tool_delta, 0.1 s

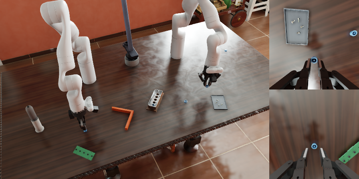R -323 1073 830, 0 100 0, 25 0 -97, 30. L 395 1051 1104, 0 100 0, -100 0 -3, 18. Camera 1132, -3 70 71, 100 4 0

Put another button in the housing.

R500500500 L504556498500500508495
